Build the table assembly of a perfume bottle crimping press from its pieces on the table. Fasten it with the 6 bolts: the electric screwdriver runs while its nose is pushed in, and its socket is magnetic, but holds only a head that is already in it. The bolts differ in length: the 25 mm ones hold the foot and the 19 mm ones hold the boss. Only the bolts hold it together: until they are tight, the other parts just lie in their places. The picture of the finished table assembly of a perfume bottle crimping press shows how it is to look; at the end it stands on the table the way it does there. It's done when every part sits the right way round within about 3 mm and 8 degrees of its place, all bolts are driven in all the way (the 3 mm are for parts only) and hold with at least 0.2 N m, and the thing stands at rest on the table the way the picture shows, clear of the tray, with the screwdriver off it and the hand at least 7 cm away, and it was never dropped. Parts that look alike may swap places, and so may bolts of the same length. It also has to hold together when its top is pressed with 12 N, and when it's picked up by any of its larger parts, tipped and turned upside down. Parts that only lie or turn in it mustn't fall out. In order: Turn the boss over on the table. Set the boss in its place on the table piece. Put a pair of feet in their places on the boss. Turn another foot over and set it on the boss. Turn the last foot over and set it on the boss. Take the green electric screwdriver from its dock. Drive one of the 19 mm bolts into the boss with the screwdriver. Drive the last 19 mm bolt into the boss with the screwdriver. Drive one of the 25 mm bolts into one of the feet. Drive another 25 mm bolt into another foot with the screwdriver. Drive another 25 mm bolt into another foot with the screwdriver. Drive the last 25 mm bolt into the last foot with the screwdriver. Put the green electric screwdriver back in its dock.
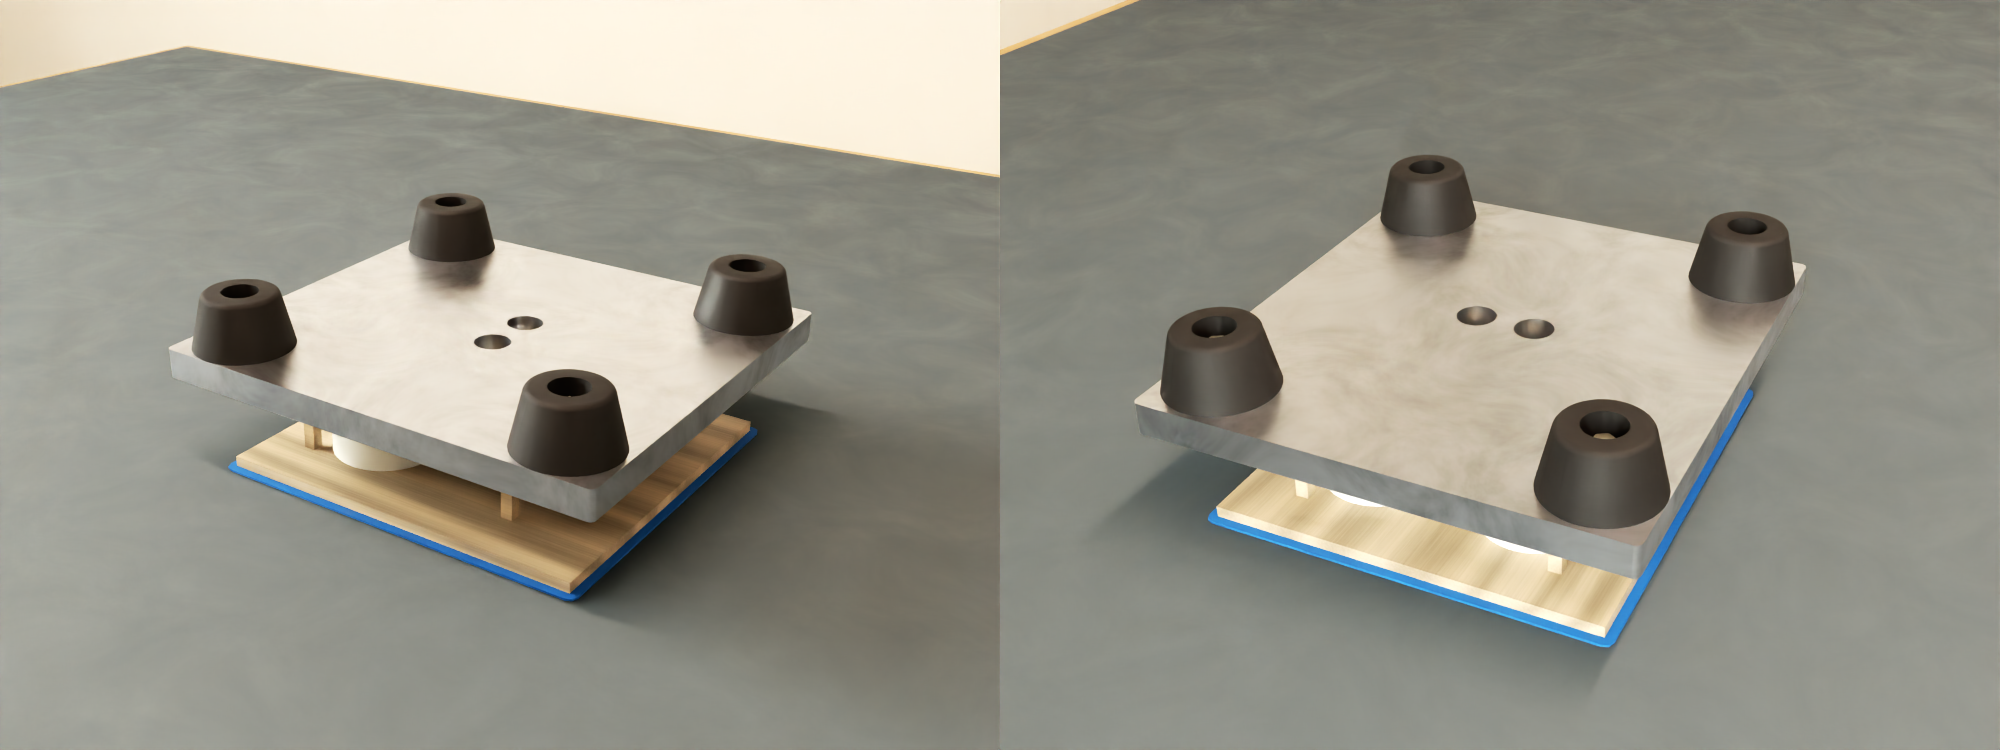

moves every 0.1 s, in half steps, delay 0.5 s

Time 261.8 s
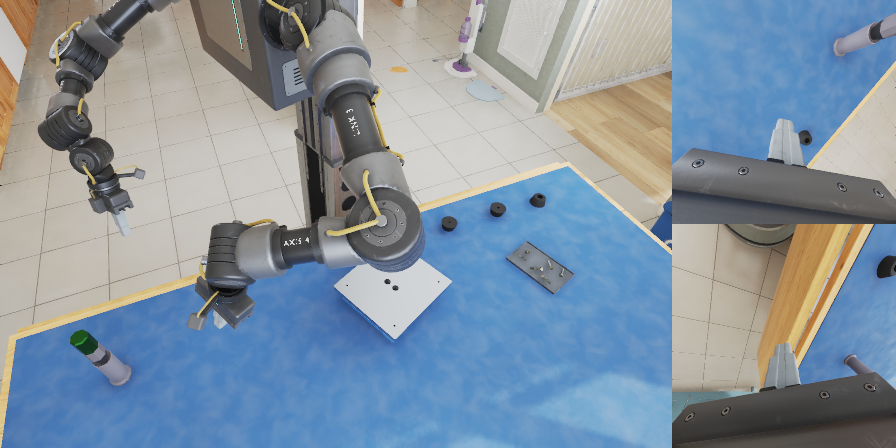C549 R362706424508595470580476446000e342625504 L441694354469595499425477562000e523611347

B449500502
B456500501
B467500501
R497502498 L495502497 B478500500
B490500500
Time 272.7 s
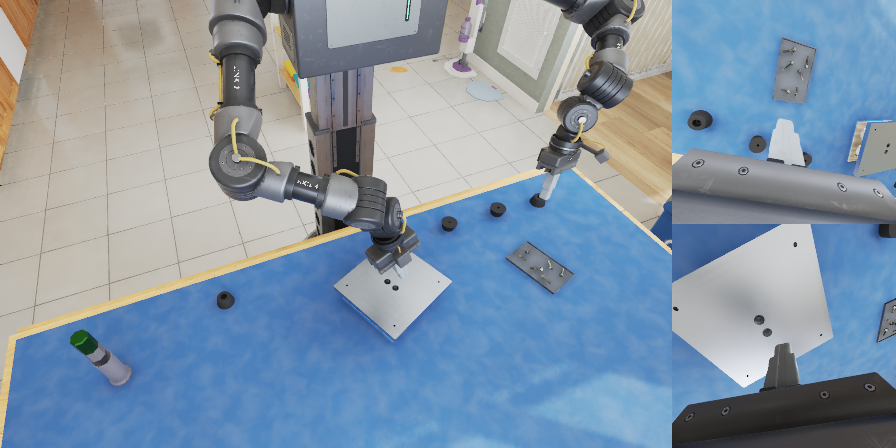C549 R532706386531595497583474549001e449626391 L631696439490595471427474437007e664610512

R387510499518570497500 L537534563513398533500
R389508500518568497500 L536532562513400533500
R393506498518568497500 L534532561514402531500
R395506497518568497500 L531534557512410528500
R396506495519570495500 L527542546509426524500
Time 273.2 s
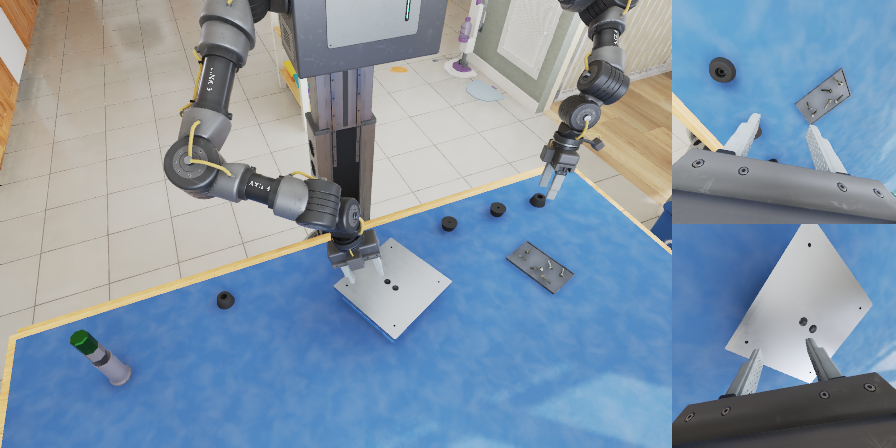C549 R505708386530595494594469489076e424629397 L640705454488595472512473404076e665606525

R395504497519568495500 L519546532507448516500
R391502497517568494500 L511550518506470510500
R391504497517568494500e423460545 L502546508502486504500
R388504498517570494500 L501534503
R391504497517568494500 L499520502500500500500
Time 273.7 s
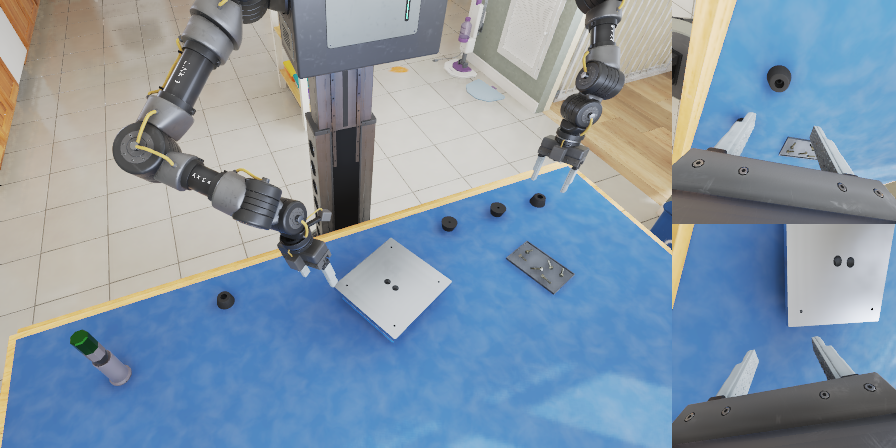C549 R480710387529595491573472437076e400626409 L648712468487595472578493438076e664603532

R390506499517568494500
R394510499518568492500
R400514497516566493500
R412520500513558494500
R429528498510546494500
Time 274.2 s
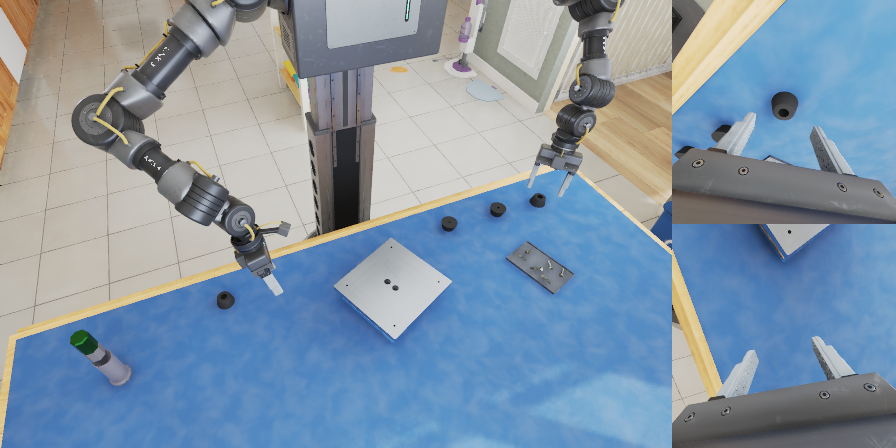C549 R449711386528595488515484403076e381617421 L650723471486595472589500455076e662610531

R453534498509532496500
R473540498505518499500
R490540501503508499500
R497532501
R500518500
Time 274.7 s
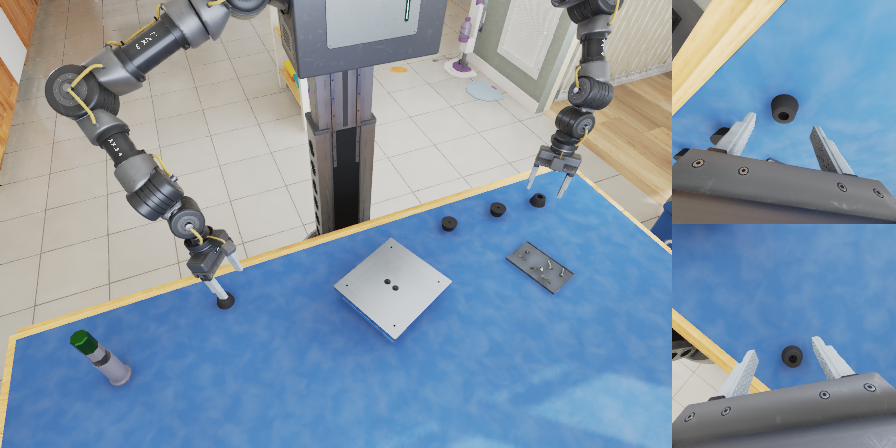C549 R427714387527595486465496406076e372610430 L650724471486595472589500454076e662610531

R502508501
hold
R500500500
hold
hold
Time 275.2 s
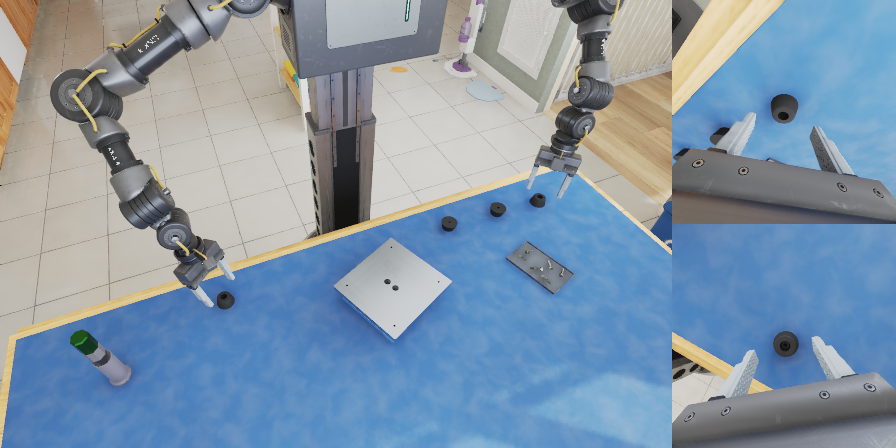C549 R422723386527595486454500411076e374614430 L650724471486595472589500454076e662610531

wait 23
R500502500 L500502500
R500506500 L500508500
R500512500 L499516502
R500520500 L497524501
R500526500 L496528500e495518488
R500532500 L497532501
R502530501 L497532501
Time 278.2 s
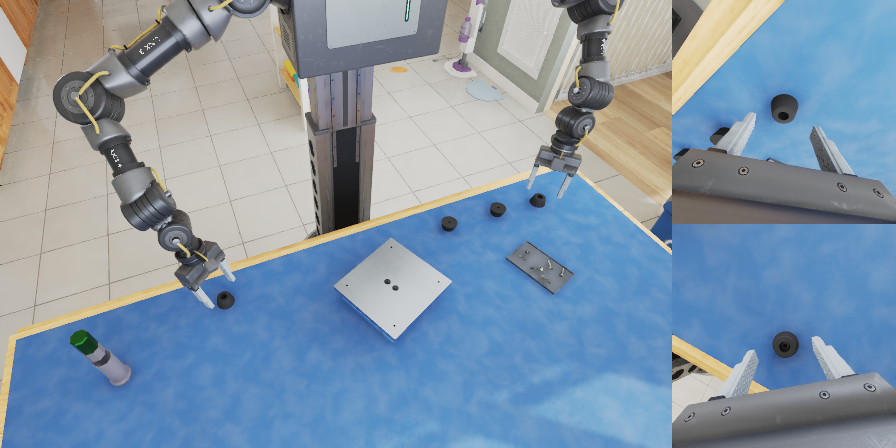C549 R422724386527595486454500411076e374615430 L650724471486595472589500454076e662610531

R499524502 L499526502
R499516502 L499516502
R500510500 L499508502
L499504502
L500502500
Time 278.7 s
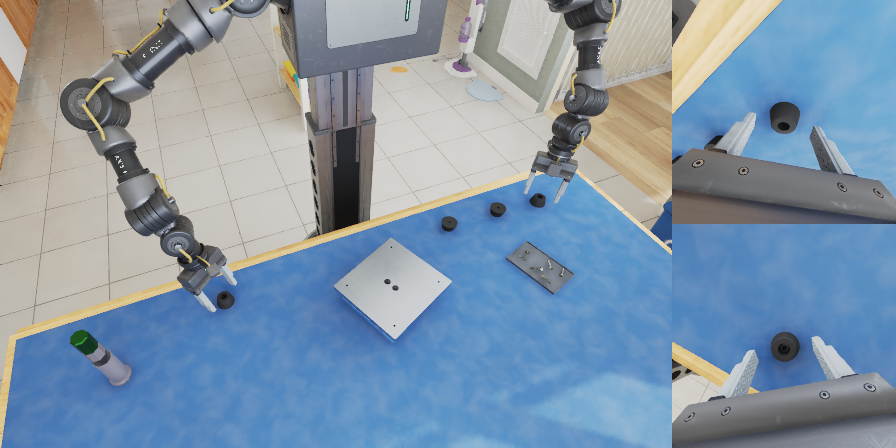C549 R422730386527595486454500411076e377620430 L649731471486595472589500454076e661616529

hold
hold
hold
hold
hold
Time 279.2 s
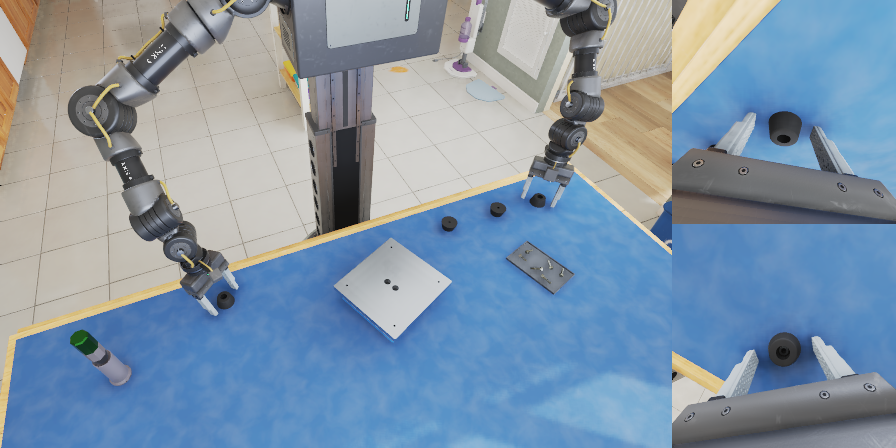C549 R422733386527595486454500411076e378621430 L649734471486595472589500454076e660617528

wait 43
R502500501500500500460 L500500500500500500460
R502500501500500500460 L500500500500500500460
R500500500500500500460 L500500500500500500460
R500500500500500500460
R500500500500500500460 L500500500500500500460
R500500500500500500460 L500500500500500500460
R500500500500500500490 L500500500500500500490
R500500500500500500490 L500500500500500500490
R500500500500500500490 L500500500500500500490
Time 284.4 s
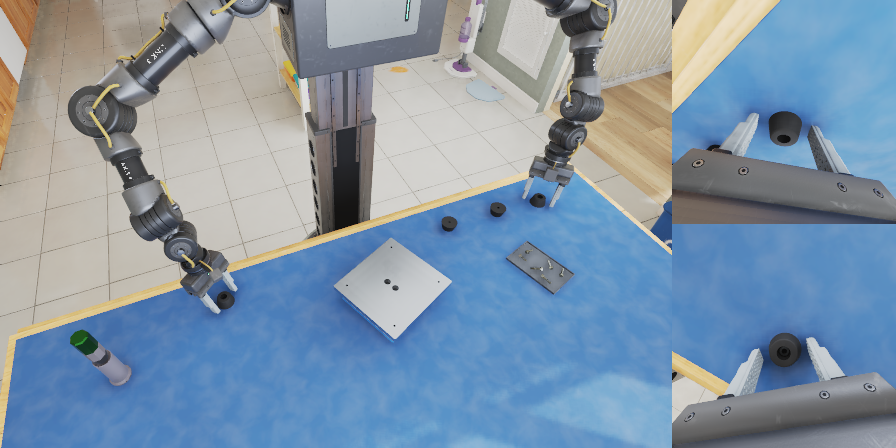C549 R423733386527595486454500411043e378621430 L649734471486595472589500454048e660617528

hold
R500498500
R500492500 L500494500
R500482500 L500484500
R499468497 L501468498
R505458496 L497458494
R522452494500496500500 L482454483500502500500
R543452490500494500500 L465456468500506500500
R564462482500492500500e516498472 L447464451502508501500
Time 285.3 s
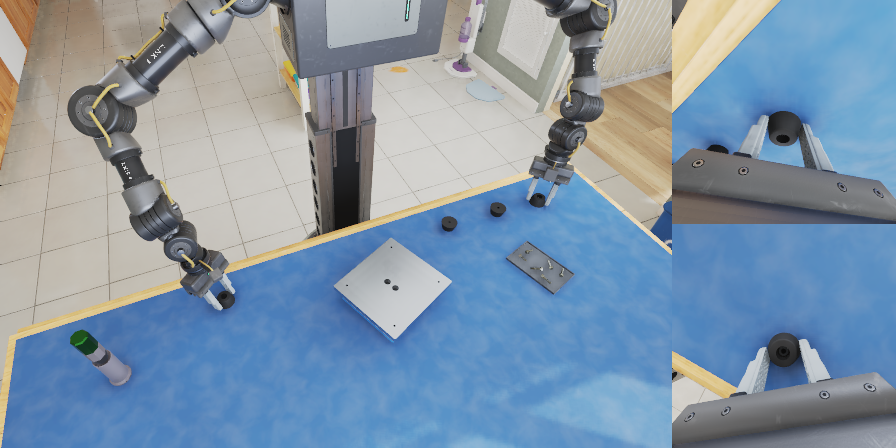C549 R423732386527595486454500411042e377620430 L649732471486595473589500454044e660616529

R583474476500490500500 L435472437502510501500
R597482473502488501500 L427480427500510500500
R605484475502488501500 L421486424500510500500
R611484476500488500500 L421488422500512500500
R612484479500488500500 L421486422500512500500
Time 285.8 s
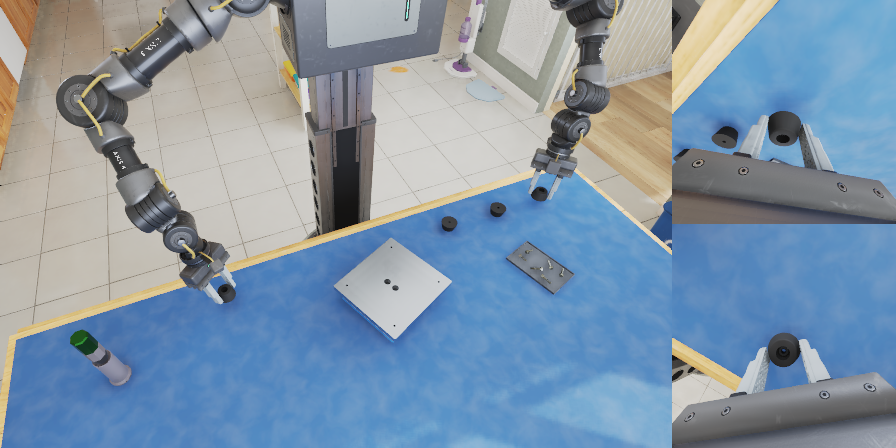C549 R430721384528595486457499410042e376616427 L643722466485595473588500452044e662612528

R610486478500488500500 L419486425500512500500
R605488478500488500500 L417488429500510500500
R605488478500488500500 L418486427500512500500e471536414
R601486478500488500500 L423484425500512500500
R601484478500488500500 L424482424500512500500
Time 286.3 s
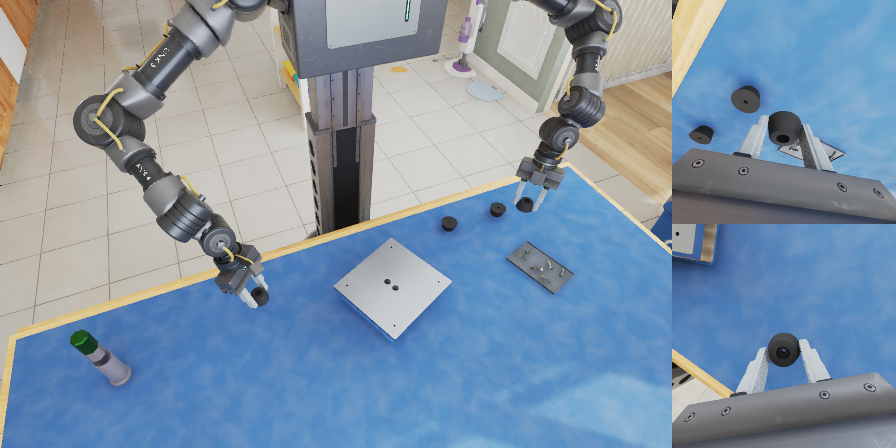C549 R454717378529595489466500406042e390624416 L625718449483595475583500444044e659623515

R604484477499488502500 L419482425502510501500
R606484476499488502500e598500455 L418482427500510500500
R605484478500488500500 L419482428500510500500
R608482477500488500500 L418482427500512500500
R605482478500488500500 L418482427501512498500
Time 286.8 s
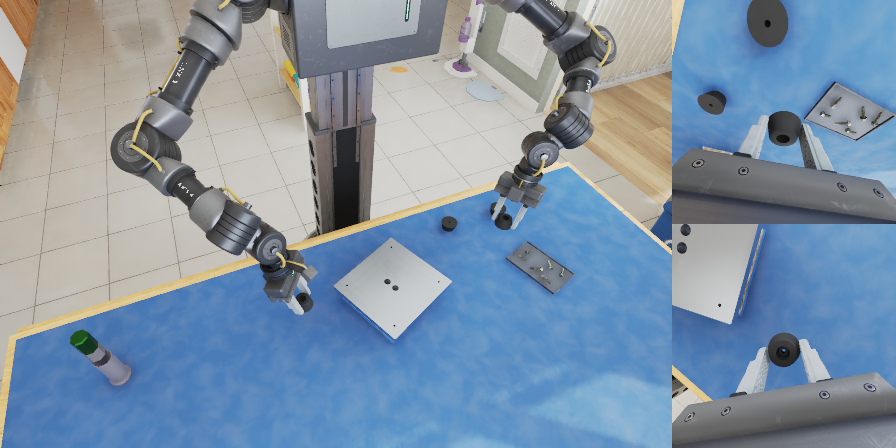C549 R480714372530595493476500403042e410630404 L605715430480595476577500436043e651632494

R603484479500488500500 L416482426500512500500
R595490479500488500500 L419484425500512500500
R577502482498492499500 L421488429500510500500
R557514485498494499500 L424496433498510499500
R532528493 L437508445498508499500
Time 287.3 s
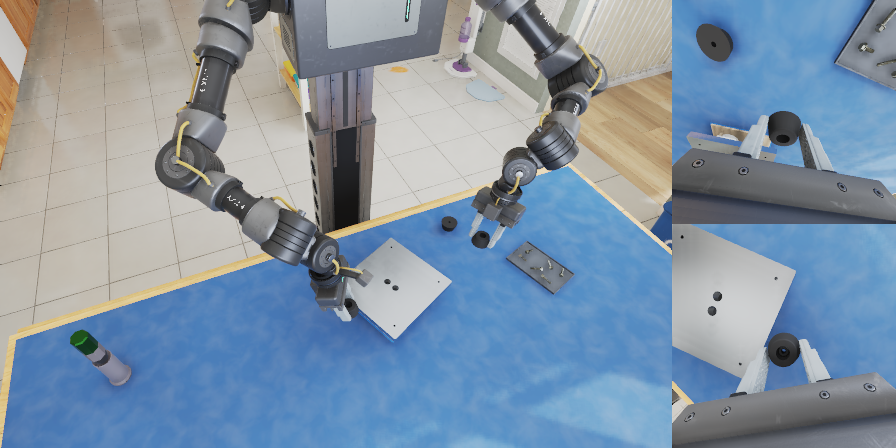C549 R507710365530595496487500401042e436629394 L583710412478595479570500429043e636637470

R515534497 L452520459500506500500
R504530500 L475532476
R502520501 L486536488497502501500
L496532500
R499504502 L498520503
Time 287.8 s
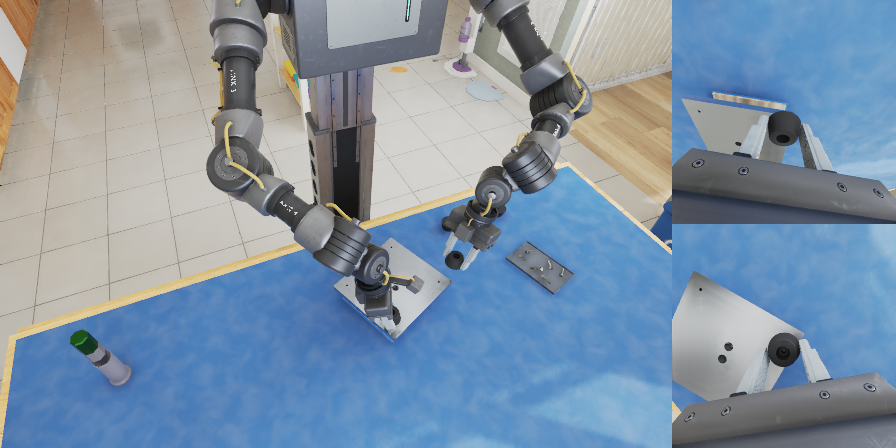C549 R527710360530595499495500400042e457628392 L563708394476595481563500422043e618636451

L499508502500500500500
hold
hold
hold
R500498500500498500500
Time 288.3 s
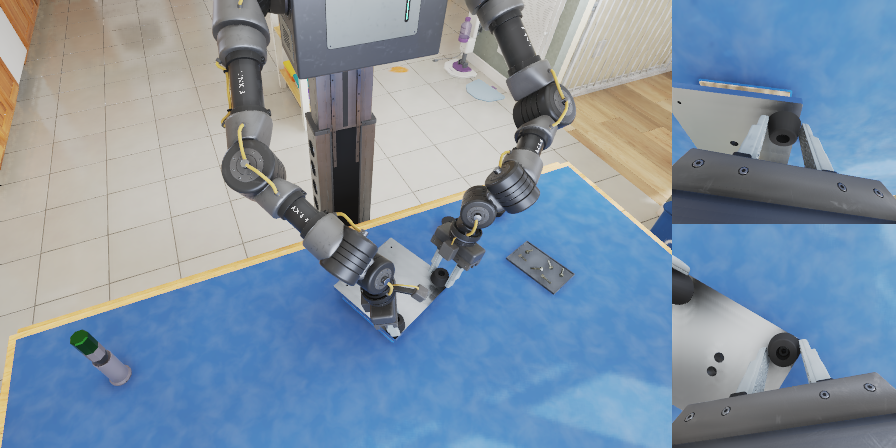C549 R528716360530595498495500400042e459630393 L558716390476595481561500421043e613638450

hold
hold
hold
hold
hold
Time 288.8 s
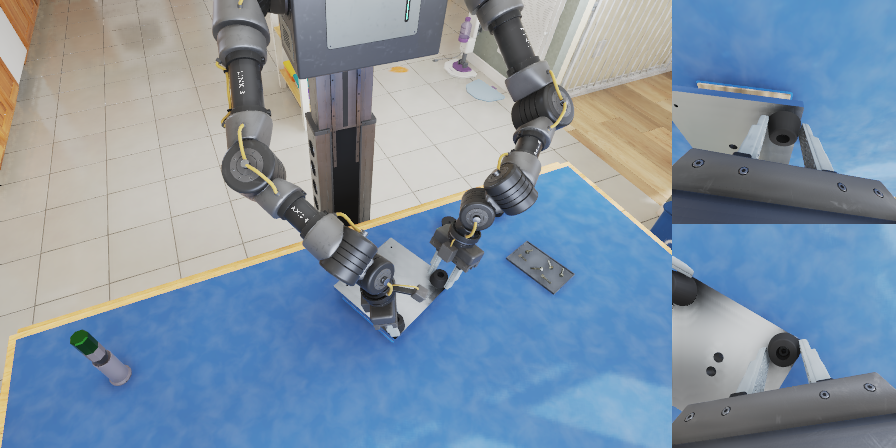C549 R528716360530595498496500400042e459630393 L558716390476595481561500421043e612638450

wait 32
R501502503 L501502503
L501504503
R501506503 L502506501
R499508502 L500506500
R498510503 L500508500
R499508502 L501508503
R499506502
L500502500
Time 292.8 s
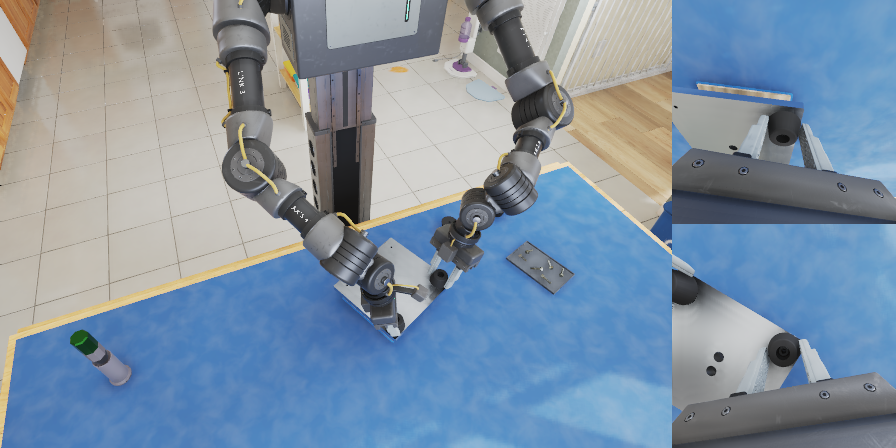C549 R528717360530595499496500400042e459630393 L558717390476595481561500421043e612639450

hold
hold
R500502500
hold
hold
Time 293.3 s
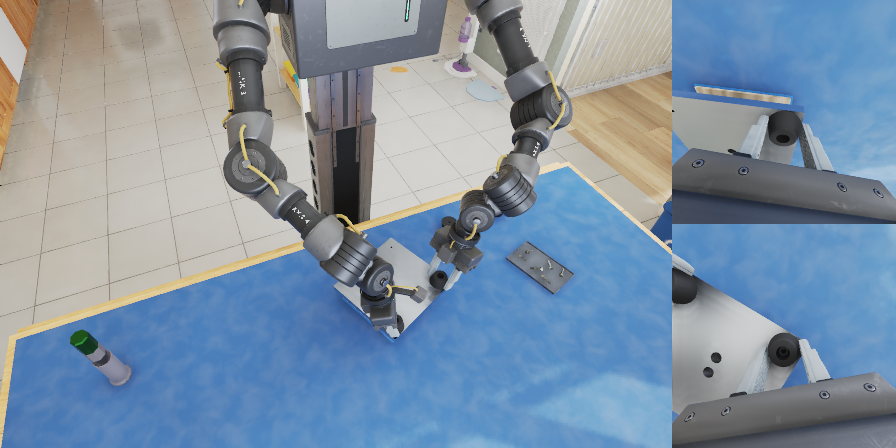C549 R528718361530595498496499400042e459631394 L558718390476595481561500421043e612639450

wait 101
R498504499500500500520 L500502500500500500519
hold
hold
hold
R501500503 L499500502
R499496502 L499494502e504492498
R500488500 L500486500
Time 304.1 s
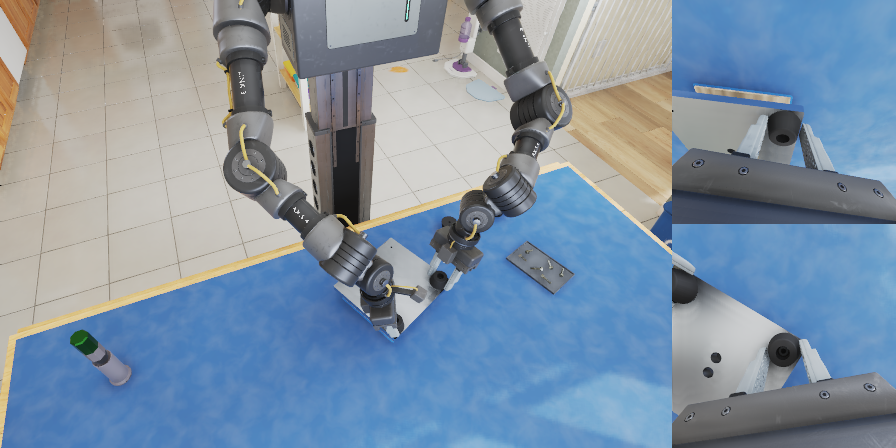C549 R528718361530595498496499400057e459631394 L558718390476595481561500421060e612639450

R498478499 L501470503498504499500
R500470500 L502460508498510496514
R500466500 L507460520495528493500
R500464500 L512470535491546488500
R501470498 L520484553485570482500
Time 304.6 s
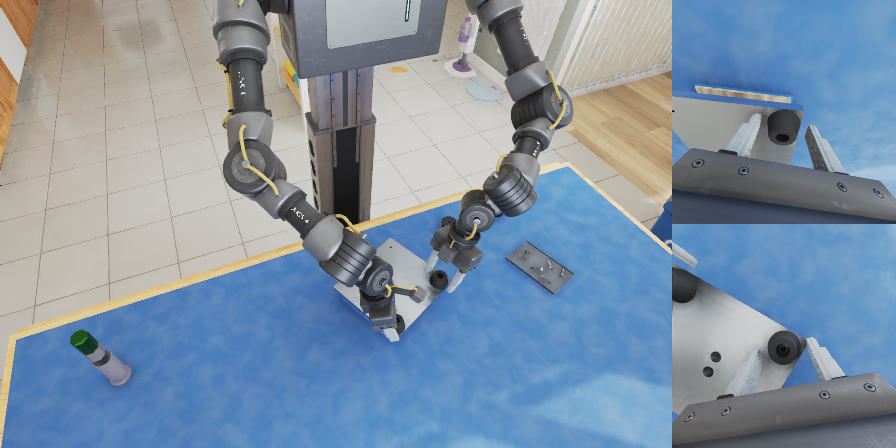C549 R528717361530595498496499400062e459630394 L558717390476595481561500421062e613638450

R501478498 L525496568483586478500
L527502578482598476500
R500496500 L522506578482600476500
L522510578482600476500
L522512578485600475500
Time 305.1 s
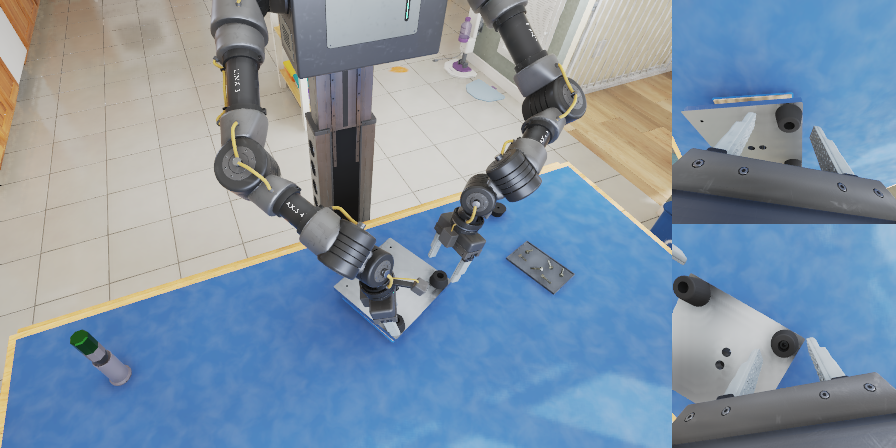C549 R527710361531595498496499400062e456627392 L560709397478596482533490406076e620634451

L523512576486602476500
L523510576486604476500e531482518
L525508577486602476500
L525508577488602477500
L521508575491600476500
